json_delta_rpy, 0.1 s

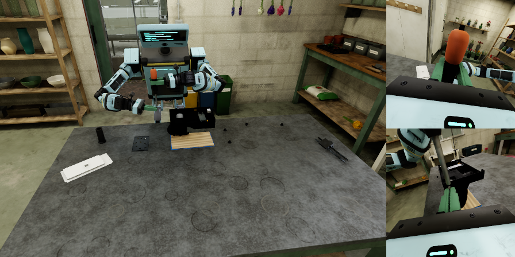R 594 -83 968, 17 97 -15, 99 -17 0, 2. L 598 -82 1139, 9 -100 0, -100 -9 0, 29. Base. Camera 1807 -1 1593, -84 10 -54, 12 99 0

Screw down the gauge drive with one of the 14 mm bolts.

{"right": {"position": {"x": 0.3, "y": 1.0, "z": 2.8}, "rotation": {"roll": 0.5, "pitch": -0.1, "yaw": 0.0}, "grip": 0.00}, "left": {"grip": 0.00}}
